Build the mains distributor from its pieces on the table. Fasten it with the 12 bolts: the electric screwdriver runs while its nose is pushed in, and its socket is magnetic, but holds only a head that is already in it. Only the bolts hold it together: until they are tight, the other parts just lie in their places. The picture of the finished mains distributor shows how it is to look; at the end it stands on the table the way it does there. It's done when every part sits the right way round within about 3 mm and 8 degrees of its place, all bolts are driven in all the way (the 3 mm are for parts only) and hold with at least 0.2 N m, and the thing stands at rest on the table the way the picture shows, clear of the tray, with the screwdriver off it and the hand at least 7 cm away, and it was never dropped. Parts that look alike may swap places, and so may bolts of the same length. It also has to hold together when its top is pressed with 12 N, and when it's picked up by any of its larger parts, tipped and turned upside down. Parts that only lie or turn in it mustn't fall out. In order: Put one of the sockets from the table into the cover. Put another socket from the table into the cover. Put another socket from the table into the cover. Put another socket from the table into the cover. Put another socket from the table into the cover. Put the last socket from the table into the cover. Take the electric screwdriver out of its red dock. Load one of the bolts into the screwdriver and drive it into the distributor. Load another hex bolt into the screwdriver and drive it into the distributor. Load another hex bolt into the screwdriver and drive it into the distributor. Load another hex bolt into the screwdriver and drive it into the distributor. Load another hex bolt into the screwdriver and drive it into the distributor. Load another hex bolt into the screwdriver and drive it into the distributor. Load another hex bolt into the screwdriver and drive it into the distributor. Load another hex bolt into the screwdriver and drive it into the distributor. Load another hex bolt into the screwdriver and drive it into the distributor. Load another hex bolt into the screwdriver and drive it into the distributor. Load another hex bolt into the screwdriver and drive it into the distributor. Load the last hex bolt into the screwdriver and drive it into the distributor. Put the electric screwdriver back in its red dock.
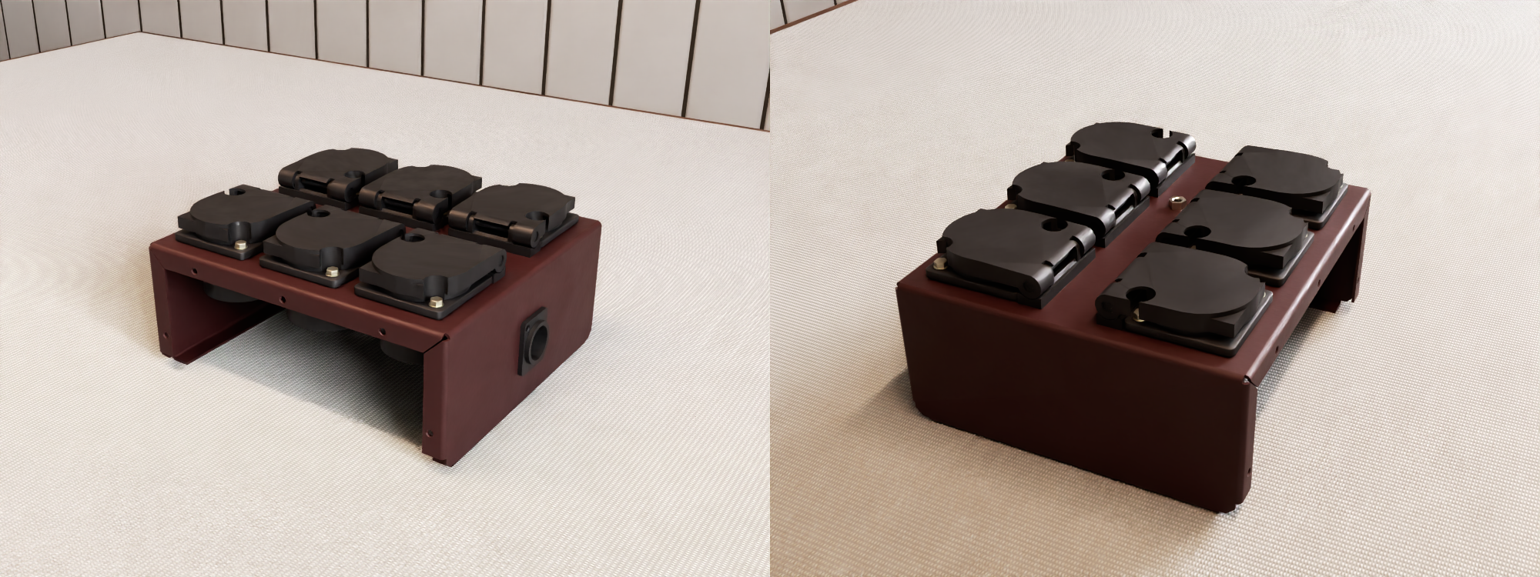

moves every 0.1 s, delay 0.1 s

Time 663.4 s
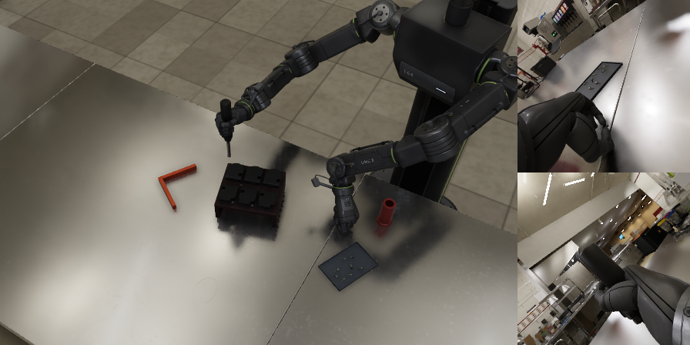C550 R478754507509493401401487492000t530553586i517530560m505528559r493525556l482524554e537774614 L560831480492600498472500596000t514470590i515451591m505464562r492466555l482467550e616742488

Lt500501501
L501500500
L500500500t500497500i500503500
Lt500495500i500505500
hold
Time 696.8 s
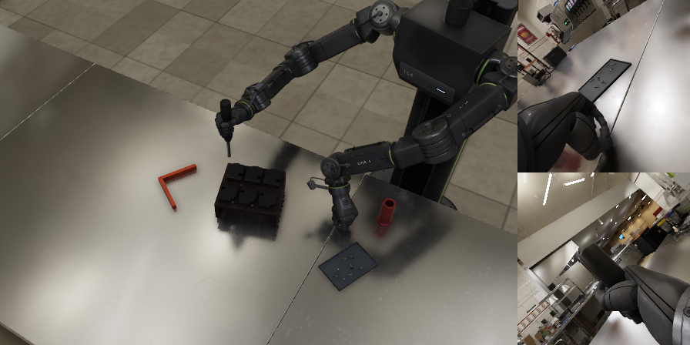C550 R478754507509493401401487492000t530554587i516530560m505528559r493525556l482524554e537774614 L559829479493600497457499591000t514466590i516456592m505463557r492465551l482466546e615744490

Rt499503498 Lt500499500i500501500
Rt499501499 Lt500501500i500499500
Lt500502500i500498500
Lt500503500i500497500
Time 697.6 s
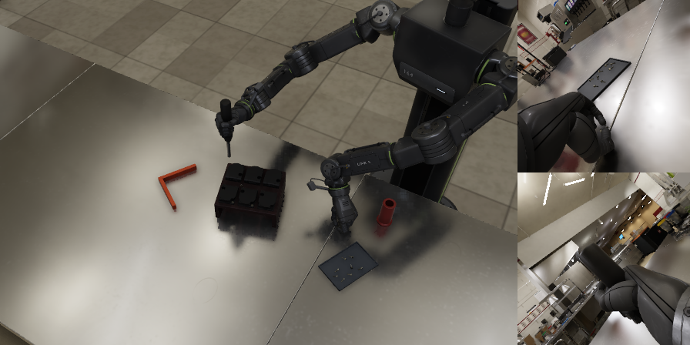C550 R478754507509493401401487492000t530553586i517530560m505528559r493525556l482524554e537774614 L559830479493600497457500591002t514471590i515450592m505464559r492465552l482466547e615745490

Lm500500502
Rl499510484
hold
Lm500499501
hold
Ri501508487
hold
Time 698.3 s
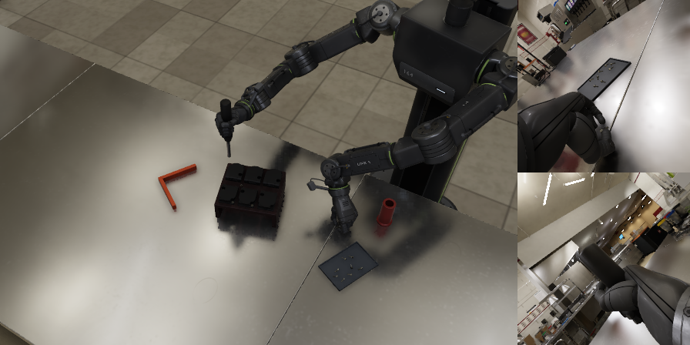C550 R478754507509493401401487492000t530553586i517530560m505528559r492525556l482524554e537774614 L559830479493600497457500591004t514472590i515449592m505463562r492466555l483467550e615745490

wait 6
L502496501t500499500i500501500
L504491502e499489500
L507488504
L511490506t500498499i500503499m500500498r500500499l500500499
L511494506m500500497r500500498l500500498e501490497
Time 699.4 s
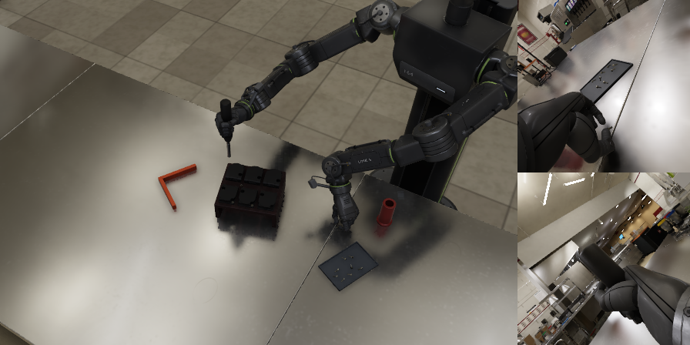C550 R478754507509493401401487492000t530553586i517530560m505528559r492525556l482524554e537774614 L560828480492600497458500591002t514471590i515449592m505463562r492466555l483467550e615742489

Lr500500498l500500498
Lt500500501i500499501m500500502r500500501l500500501
L502499501i500499501m500500502
hold
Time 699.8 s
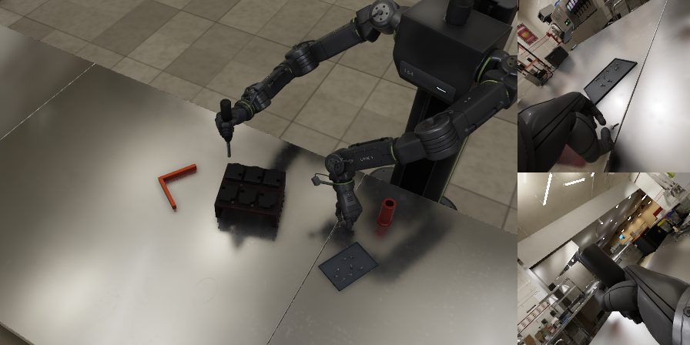C550 R478754507509493401401487492000t530553586i517530560m505528559r492525556l482524554e537774614 L562827481492600497457500591000t514470590i515451592m506463561r492467554l482467549e615739488

Rr499512486 Lm500500501
Ri501508488
L502499500
hold
hold
Rt499503499
Rr499512487
hold
hold
Rt498504498
hold
hold
Rt498504498
hold
Rt498505497
hold
hold
Rr498512487
hold
Rl499510484
hold
Rt498505496
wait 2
Rt498505497 L501499500
L499500499499503500500
Ri501507487 L498501499499505500500
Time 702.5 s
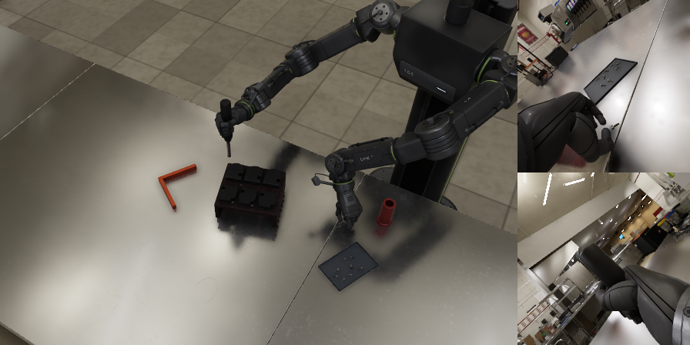C550 R478754507509493401401487492000t529555585i516530560m505528559r492525556l482524554e537774614 L563827481493600497458500591001t514470591i515451592m506463562r492466555l482467550e616739488

Rr499512487 L496501498500507500500
L496501497500507501500
L496502496500507501500
L496503496500506501500
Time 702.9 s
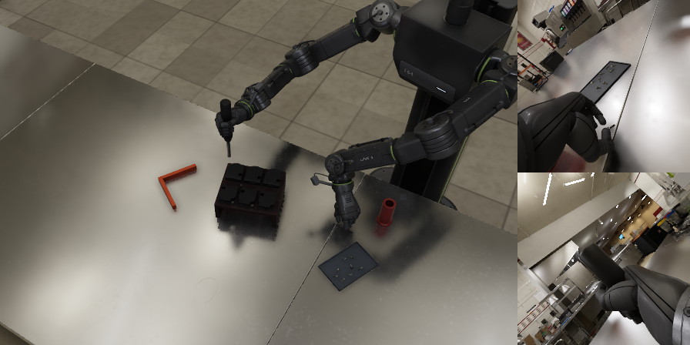C550 R478754507509493401401487492000t529555585i516530560m505528559r493525556l482524554e537774614 L561827480492600497464500593001t514470591i515451592m506463562r492466555l482467550e615739488

L498506497500504500500e502511499
Ri502507487 L499507499500503500500
L501506499
Rt498505498 L502503500
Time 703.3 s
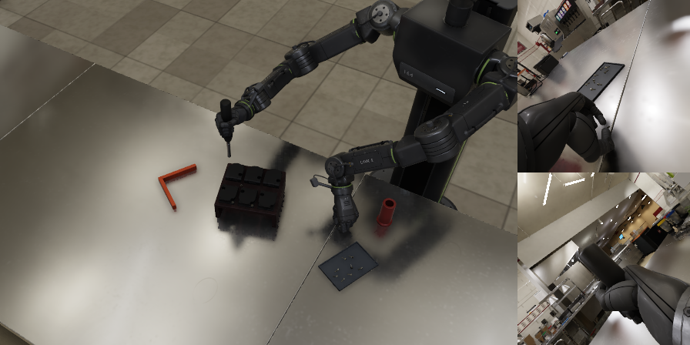C550 R478754507509493401401487492000t529555585i517530560m505528559r493525556l482524554e537774614 L560830480492600498469500595001t514470591i515451592m506463562r492466555l482467550e616742488

Rt499501500 L502502500
Rt500501500 L502502500
hold
Rt499502499
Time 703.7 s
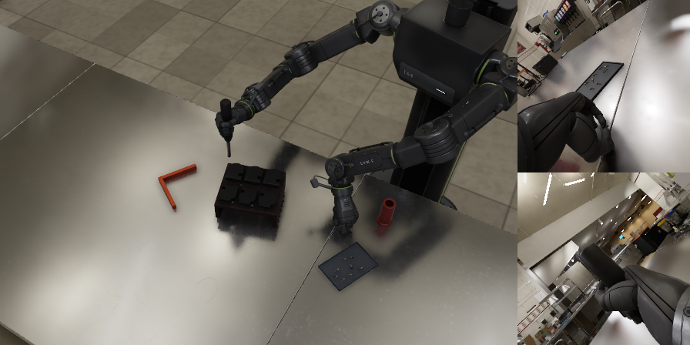C550 R478754507509493401401487492000t530553587i517530560m505528559r493525556l482524554e537774614 L560830480492600497469500595001t514470591i515451592m506463562r492466555l482467550e616743488

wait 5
Ri501508487
Li499499500
hold
L502500501t500497500i500504500
L502500501t500496500
Lt500496500i500505500
Lt500496500i500505500
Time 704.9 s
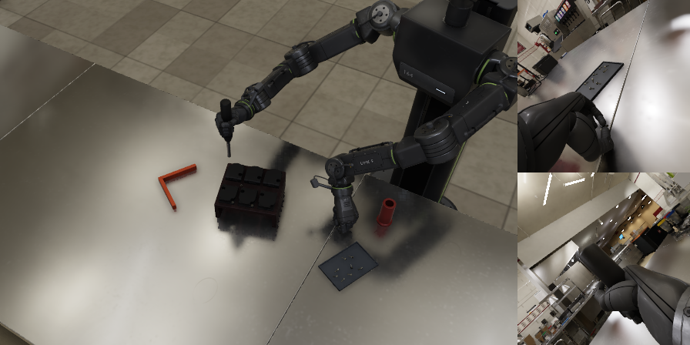C550 R478754507509493401401487492000t530553587i517530560m505528559r493525556l482524554e537774614 L560831480492600497469500595000t514468590i515453592m506463562r492466555l482467550e616743488

Lt500497500
Lt500499499i500501499
Lt501497497i501503497m500500498r500500498l500500499
Lm500500497l500500498
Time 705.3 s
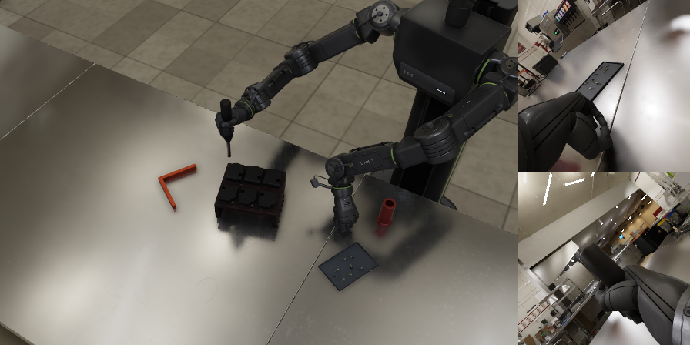C550 R478754507509493401401487492000t530553587i517530560m505528559r493525556l482524554e537774614 L560830480492600497469500595000t514466591i516455592m506463562r492466555l482467550e616743488

Lt501496498i501504498r500500497
Lm500500497l500500498
Lr500500498l500500498
Lt501495498i501505498m500500497r500500498
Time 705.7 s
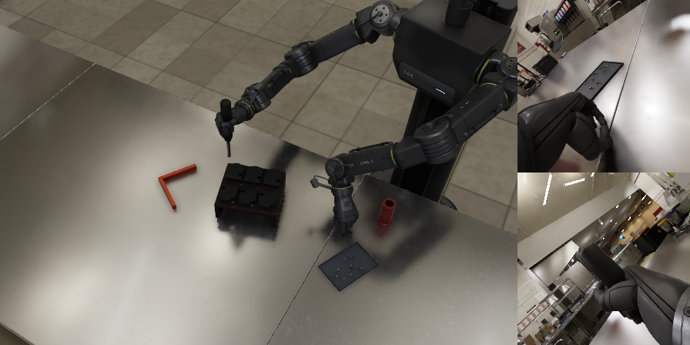C550 R478754507509493401401487492000t530553587i517530560m505528559r493525556l482524554e537774614 L560831480492600498469500595000t515466590i516455591m506463559r492466552l482467547e616743488

L501499500t500496498i500504498r500500498l501499498
L501498500t500497499i500504499m500500497
L501497500i500503499r499499499l500499498
L501495500
L501493500t501497499
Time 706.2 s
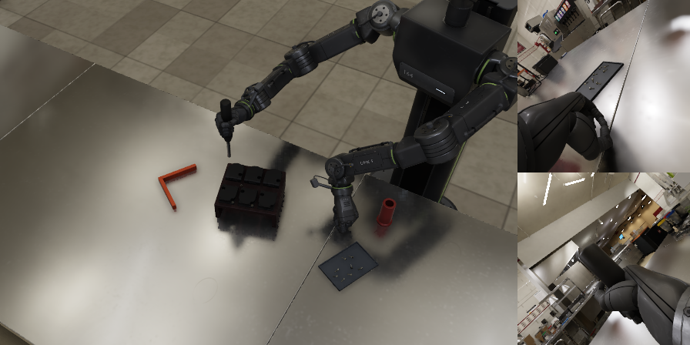C550 R478754507509493401401487492000t530553587i517530560m505528559r493525556l482524554e537774614 L560830480492600498470500595000t514466590i516456592m506463555r492466550l482466545e616743488

L502492500m500500501r500499500
Rr498512487 L502494500t501498499l500500501
Ri501508487
Lm500500501r500500501
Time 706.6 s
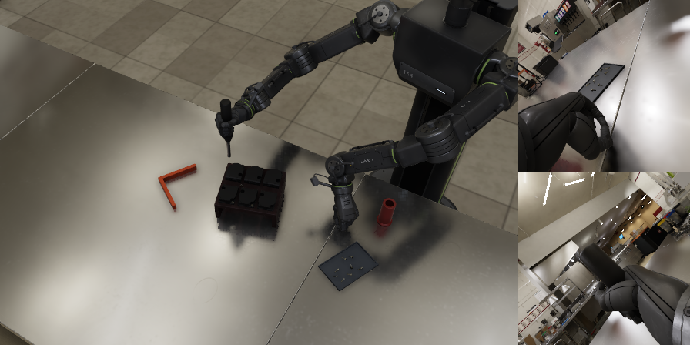C550 R478754507509493401401487492000t530553587i517530560m505528559r493525556l482524554e537774614 L560828480492600498470500595000t515466590i516456592m506463555r492465549l482466544e616741487

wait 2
Rt498503498l500511484 Lm500500501
Rr499512487
Rt498504497 Ll501501501
Lt500498499
Rt499502499
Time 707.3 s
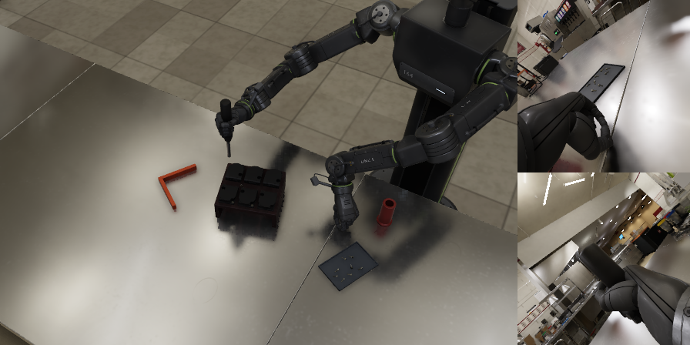C550 R478754507509493401401487492000t529553586i516530560m505528559r493525556l483524554e537774614 L560828480492600498469500595000t515466590i516456592m506463557r492465550l482466546e616741487

hold
Rl499510484
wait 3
Rt499503499
Rl499510484
hold
Rt498504498i501508488
Rt498504497
hold
Rt498504497
Rt498504497
hold
Rt498504498
hold
hold
Rt498505498
hold
hold
Rt498505497
L501497500500498500500
Rt498505496 L501495500500496500500
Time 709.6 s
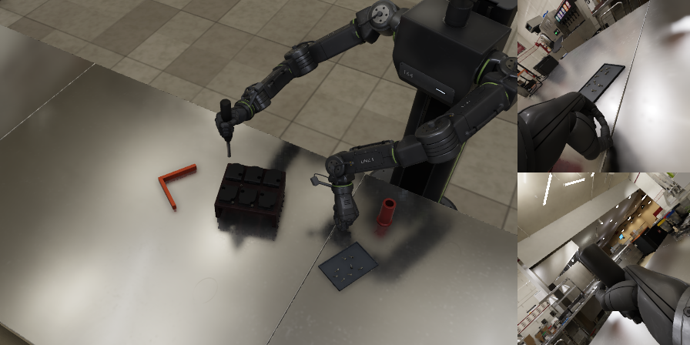C550 R478754507509493401401487492000t529554586i516530560m505528559r493525556l482524554e537774614 L560828480492600498469500595000t515466590i516456592m506463557r492465550l482467546e616741487

Ri502507487 L501495500500494500500
L502496500500492501500
Rt499505497 L502500499500491501500
Rt499502499 L501503499500492500500
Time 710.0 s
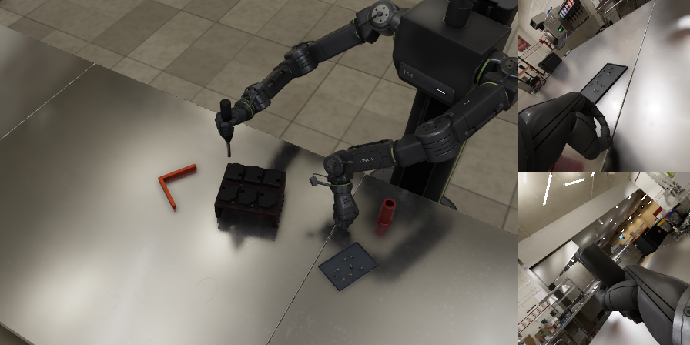C550 R478754507509493401401487492000t529555585i517530560m505528559r493525556l482524554e537774614 L560827480492600497464500593000t515466590i516456592m506463557r492465550l482467546e616741488

Rt500501500 L501506500
Rt499501500 L501508500500498500500
L502506500
Li500502498
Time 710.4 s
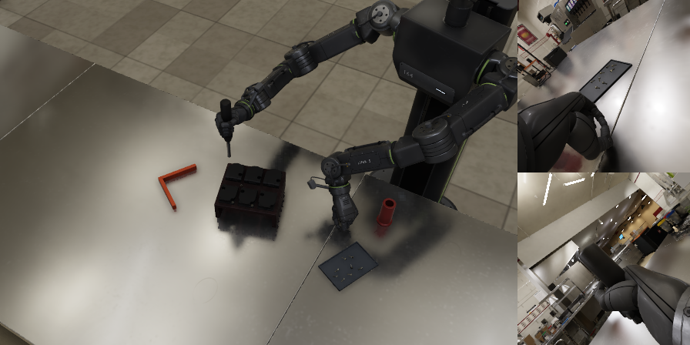C550 R478754507509493401401487492000t530553587i517530560m505528559r493525556l482524554e537774614 L560829479493600497458500591000t515466590i516456592m506463557r492465550l482467546e615744489

Rt499502499 Lt500499500i500501500
Lt500501500i500499500
Ri501508487 Li500499500
Lt500502500i500498500
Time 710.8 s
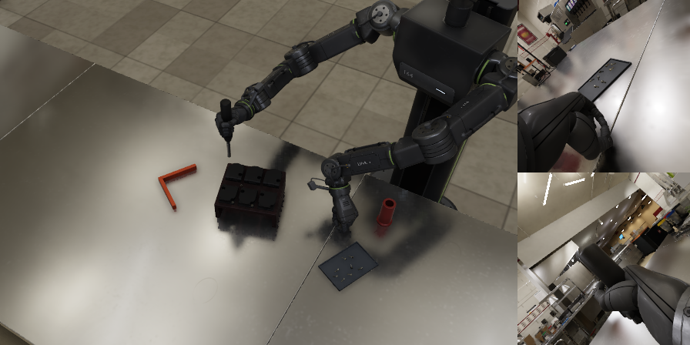C550 R478754507509493401401487492000t530553587i517530560m505528559r493525556l482524554e537774614 L560830479492600497458500591000t515466591i516455592m506463557r492465550l482467546e615745490

Lt500506500i499494500m500500502r500500502l500500501
Lt500505500m500500503r500501502
Lt500503500m500500504r500501504l500501502
Rt498503498 Ll500501502
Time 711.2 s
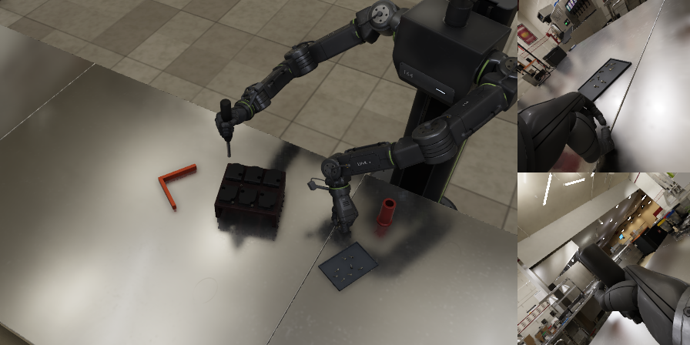C550 R478754507509493401401487492000t530553587i517530560m505528559r493525556l482524554e537774614 L560830479492600497458500591002t515471590i515450592m506463559r492466552l482467547e615745490

hold
Lm499500501r500500501l500500501
Rt499502499 Ll500500501
Lm500500501
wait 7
L502498500
L503493501e498493501
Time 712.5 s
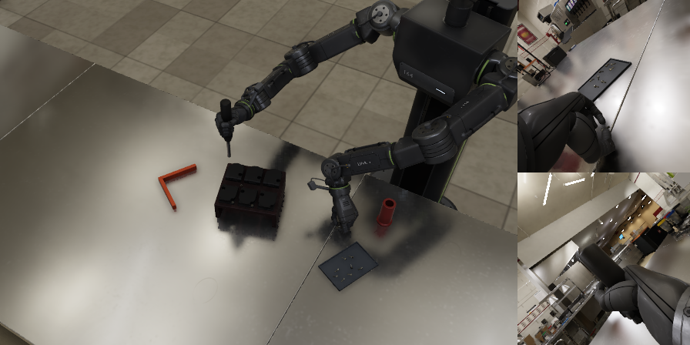C550 R478754507509493401401487492000t530553586i517530560m505528559r493525556l482524554e537774614 L560830479492600497458500591003t515472591i515449592m505464562r492466555l482468550e615745490

L505489502
L508489505t500497499i500503499m500500499r500500499e499486498
L511493506m500500498r500500498l500499498
L510496505m500500497r500500497
